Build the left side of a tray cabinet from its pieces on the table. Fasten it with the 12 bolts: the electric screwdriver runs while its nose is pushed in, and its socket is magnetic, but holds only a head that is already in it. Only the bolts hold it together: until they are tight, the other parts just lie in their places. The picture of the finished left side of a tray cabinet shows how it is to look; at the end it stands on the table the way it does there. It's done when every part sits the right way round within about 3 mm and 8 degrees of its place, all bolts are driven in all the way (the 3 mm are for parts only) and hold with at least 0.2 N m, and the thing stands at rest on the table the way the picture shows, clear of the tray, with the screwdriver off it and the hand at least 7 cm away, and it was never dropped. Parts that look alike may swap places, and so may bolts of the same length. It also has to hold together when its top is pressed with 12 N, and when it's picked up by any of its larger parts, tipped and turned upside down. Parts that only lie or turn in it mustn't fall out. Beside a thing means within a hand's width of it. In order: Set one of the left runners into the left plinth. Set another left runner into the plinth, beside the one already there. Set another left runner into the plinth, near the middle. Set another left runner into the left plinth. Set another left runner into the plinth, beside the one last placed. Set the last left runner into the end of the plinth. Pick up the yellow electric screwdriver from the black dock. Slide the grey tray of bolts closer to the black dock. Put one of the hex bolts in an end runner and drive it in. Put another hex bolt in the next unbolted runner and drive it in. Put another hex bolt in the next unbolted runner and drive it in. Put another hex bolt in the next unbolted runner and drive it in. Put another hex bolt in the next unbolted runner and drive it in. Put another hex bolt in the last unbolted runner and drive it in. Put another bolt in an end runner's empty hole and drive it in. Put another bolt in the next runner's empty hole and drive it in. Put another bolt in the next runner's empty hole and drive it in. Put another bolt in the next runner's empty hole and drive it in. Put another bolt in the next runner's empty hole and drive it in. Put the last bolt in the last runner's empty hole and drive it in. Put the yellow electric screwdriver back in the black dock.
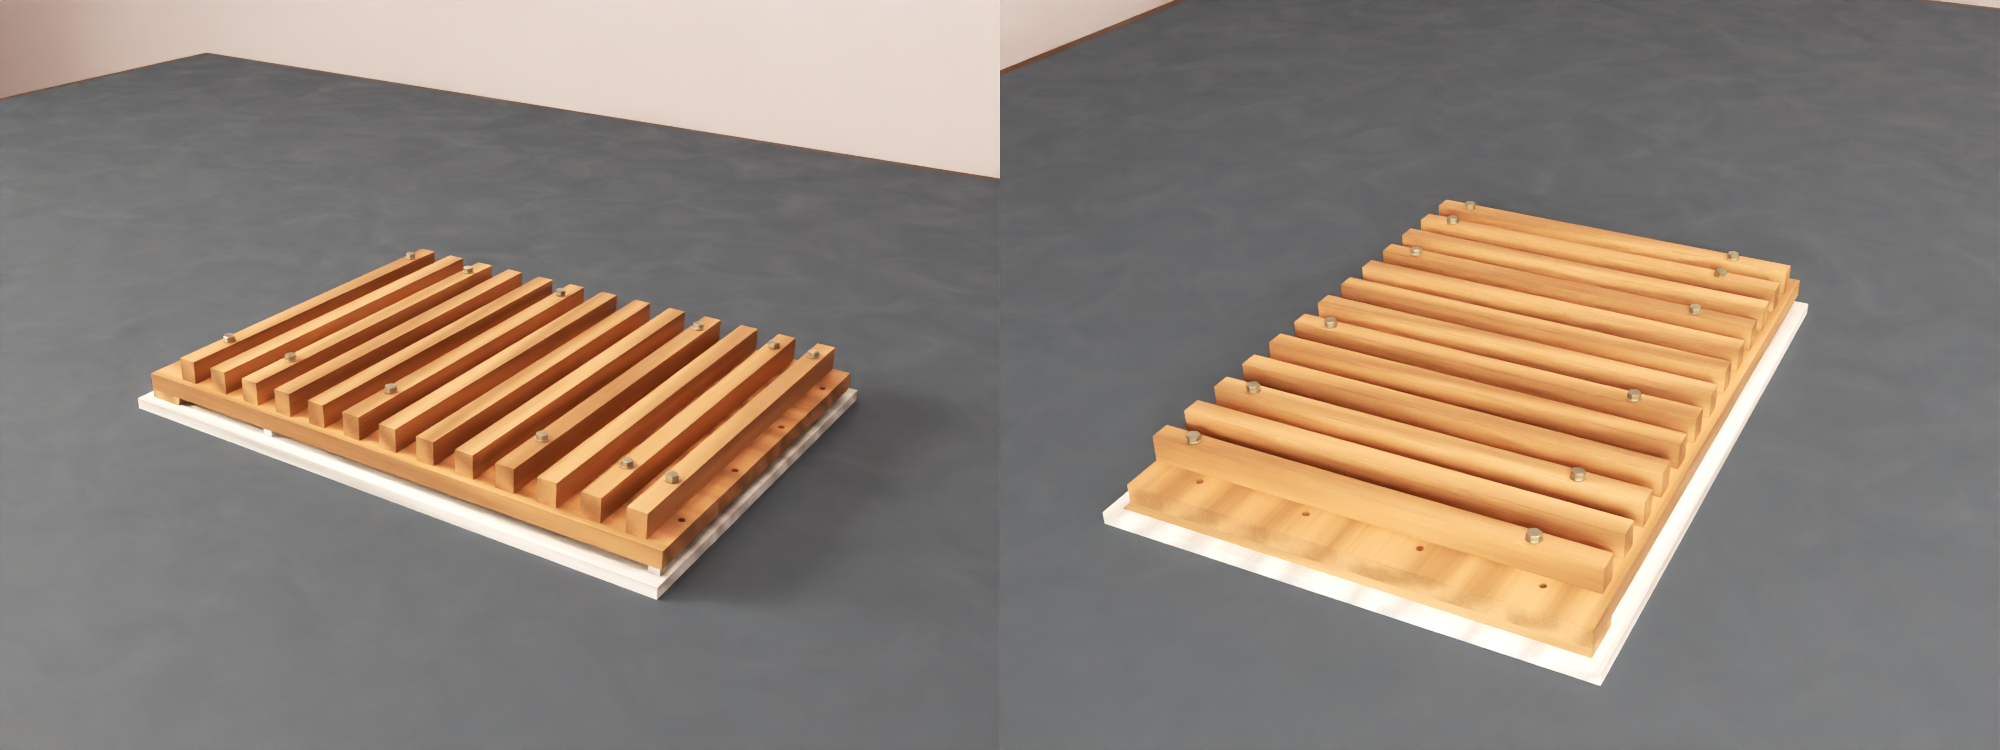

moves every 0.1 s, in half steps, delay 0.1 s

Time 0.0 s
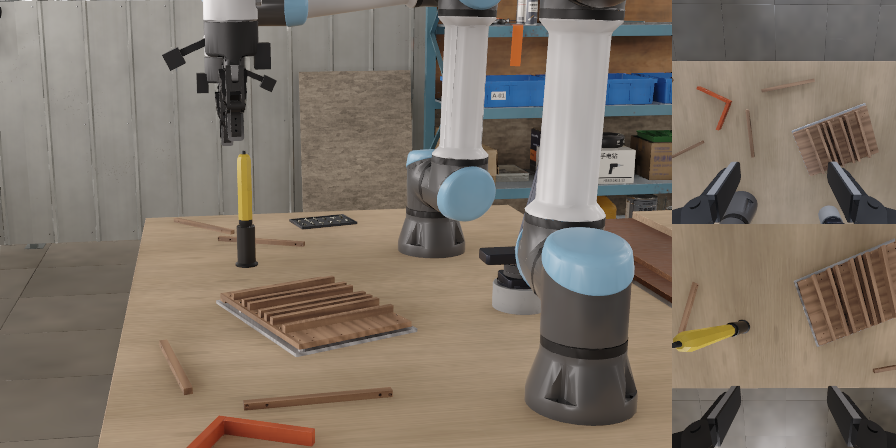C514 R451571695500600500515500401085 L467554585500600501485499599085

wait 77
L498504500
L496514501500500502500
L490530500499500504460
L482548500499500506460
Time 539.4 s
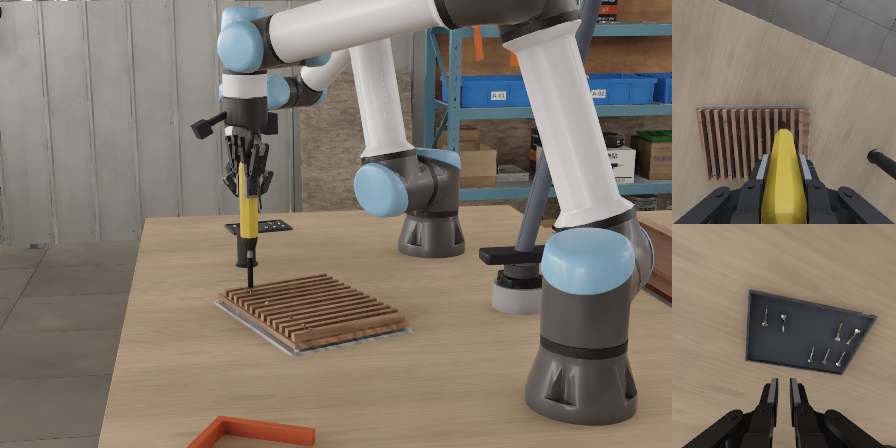C514 R453627804516595474585500553012 L464586653499600500451499587029

hold
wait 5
L500500500
L500502500
L500504500
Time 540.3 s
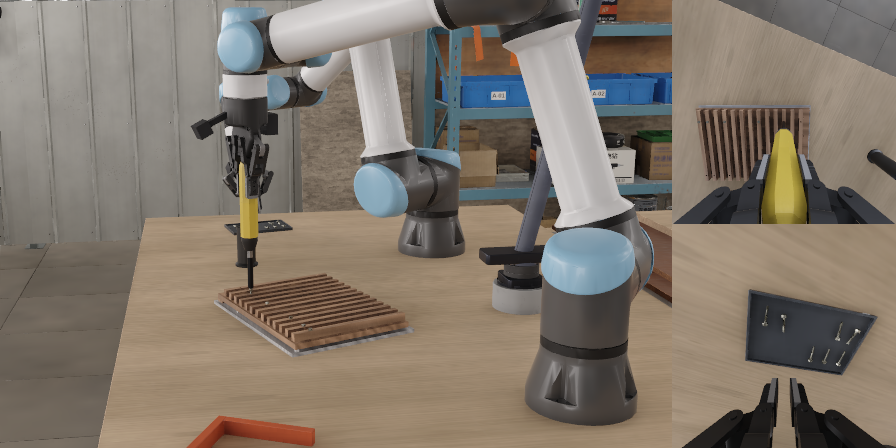C514 R453627804516595474585500553012 L464587653499600500451499587029

L500504500
L500504500
hold
hold
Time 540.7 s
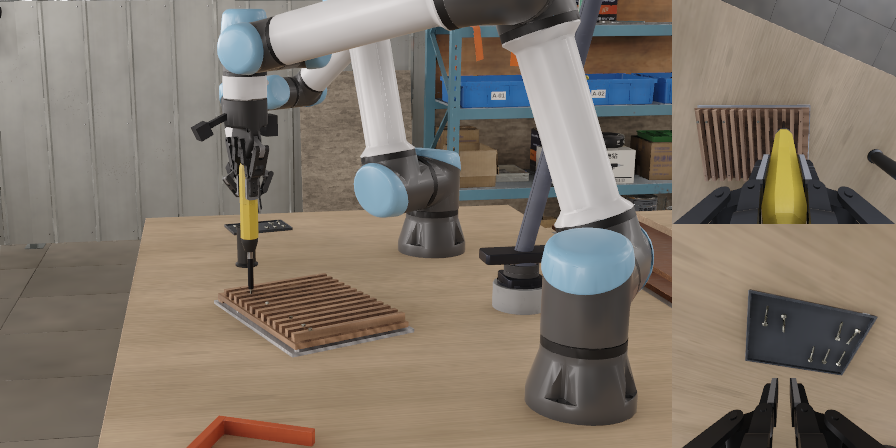C514 R453627804516595474585500553012 L464587653499600501451499587029

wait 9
L500504500
L500506500
hold
L500506500
hold
L500508500
hold
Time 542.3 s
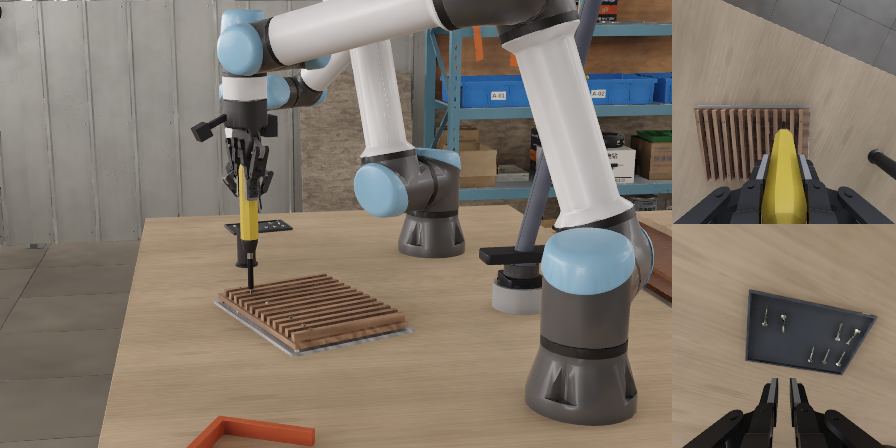C514 R453627804516595474585500553012 L464587653500600500451499587029

hold
hold
hold
L500506500
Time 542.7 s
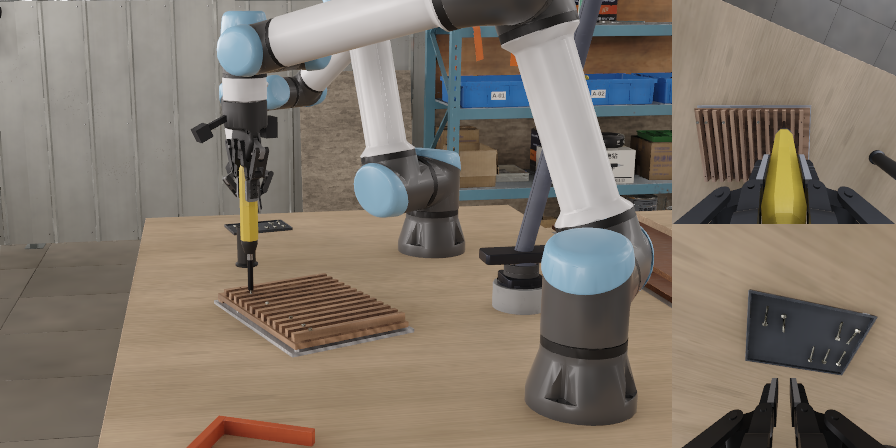C514 R453627804516595474585500553012 L464588653500600500451500587028

hold
L500506500
L500506500
hold
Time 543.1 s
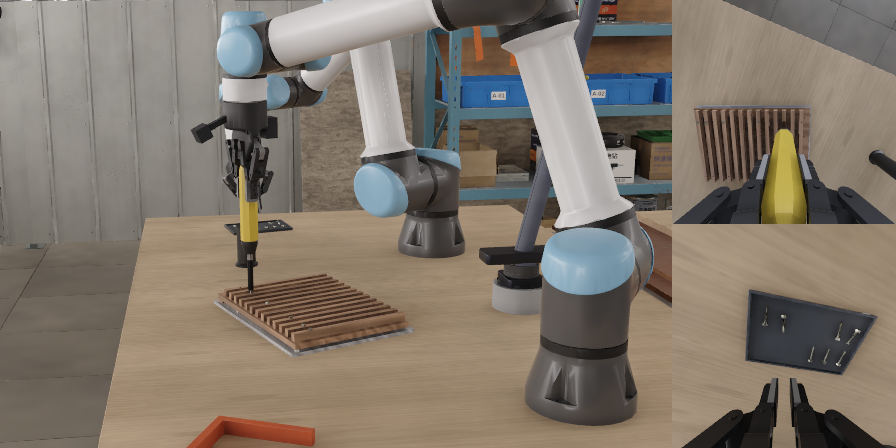C514 R453627804516595474585500553012 L464588653500600500451500587028

L500506500
hold
hold
hold
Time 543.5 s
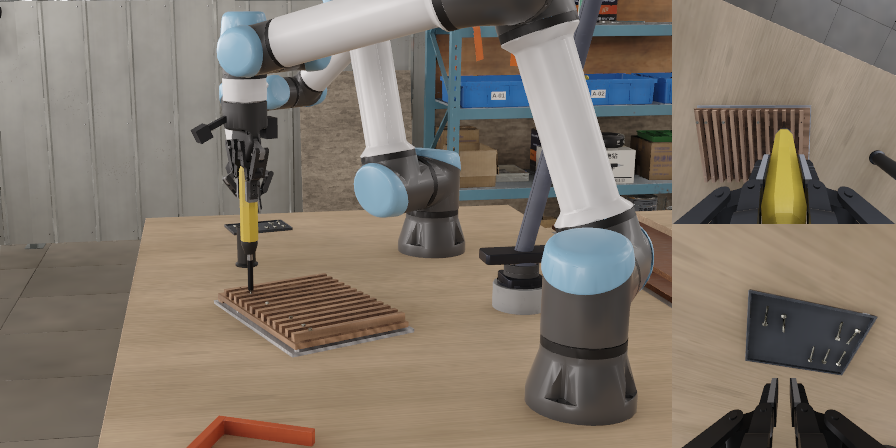C514 R453627804516595474585500553012 L464588653500600500451500587028

hold
hold
L500506500
hold
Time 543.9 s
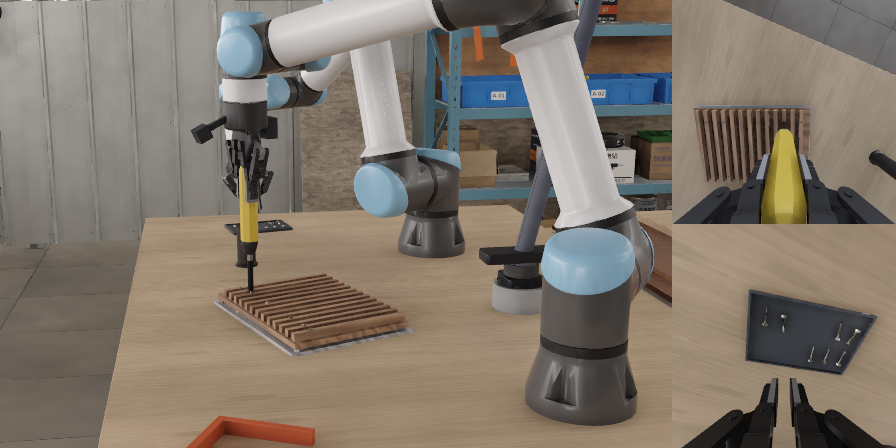C514 R453627804516595474585500553012 L464588653500600500450500587028

L500506500
L500508500
hold
hold
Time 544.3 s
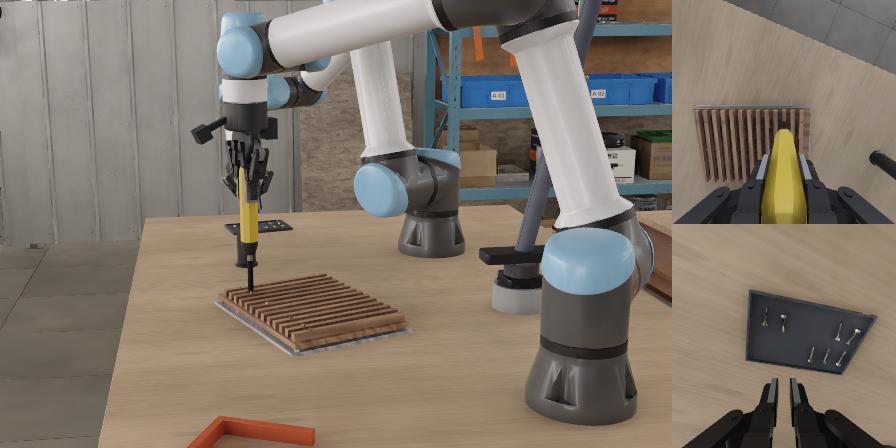C514 R453627804516595474585500553012 L464589653500600500450500587028

hold
hold
hold
hold
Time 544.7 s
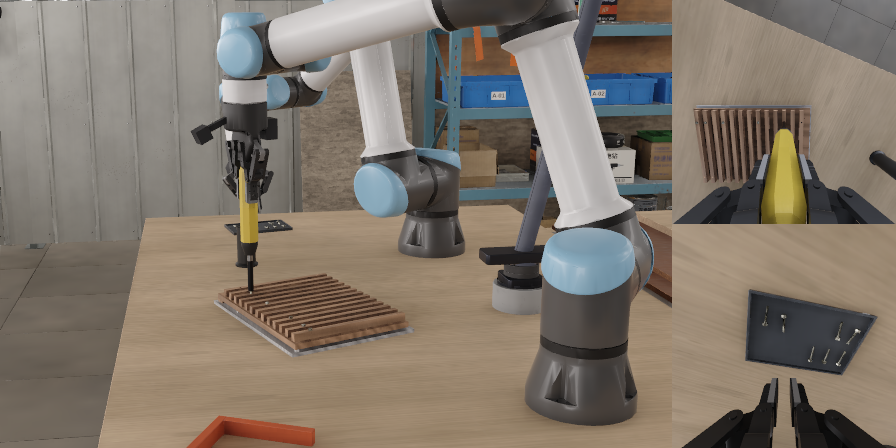C514 R453627804516595474585500553012 L464589653500600500450500587028

L500508500
hold
hold
hold
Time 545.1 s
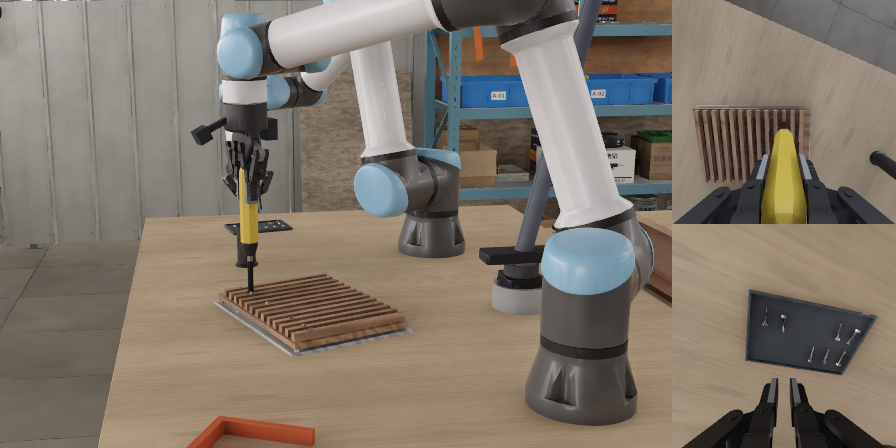C514 R453627804516595474585500553012 L464589653500600500450500587028

hold
hold
hold
hold
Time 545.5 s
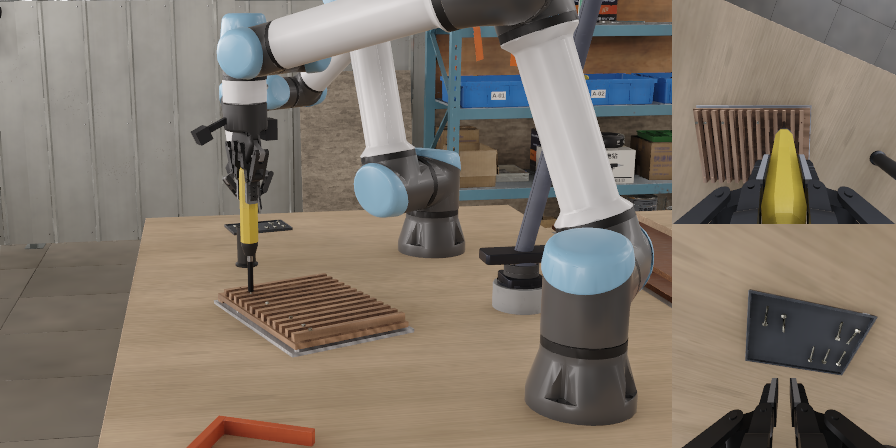C514 R453627804516595474585500553012 L464589653500600500450500587028

L500508500
hold
L500506500
hold
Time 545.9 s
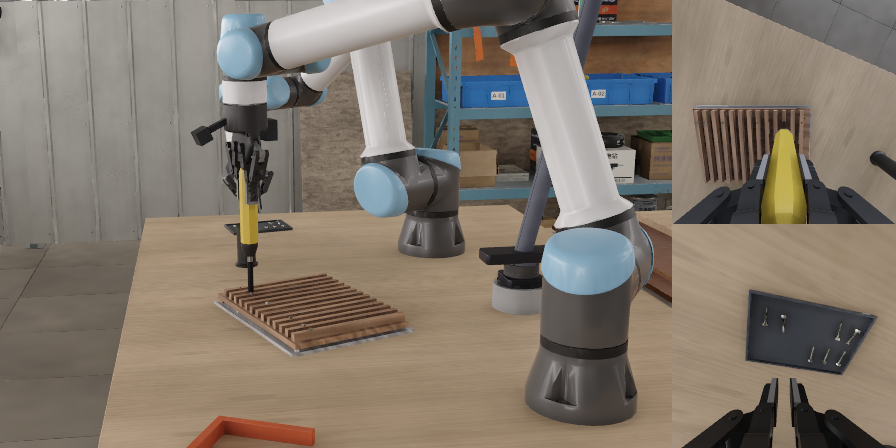C514 R453627804516595474585500553012 L464589653500600500450500587028

hold
L500508500
hold
hold
